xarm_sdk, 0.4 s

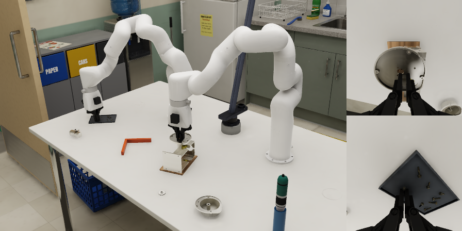R 406 -628 30, 0 15 -99, -100 -3 0, 2. L 384 25 135, 0 0 -100, -36 93 0, 7. Camera 1446 1161 953, -61 -67 -42, -73 69 -5
right.set_servo_cartesian([406.0, -628.1, 29.6, -179.9, 8.8, -88.0])
right.set_gripper_position(18)
left.set_servo_cartesian([383.9, 25.4, 135.0, -179.9, -0.1, -159.2])
left.set_gripper_position(66)

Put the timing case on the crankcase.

right.set_servo_cartesian([406.0, -628.3, 28.6, -179.9, 8.9, -88.0])
right.set_gripper_position(0)
left.set_servo_cartesian([383.8, 26.4, 124.3, -179.9, -0.1, -159.2])
left.set_gripper_position(0)
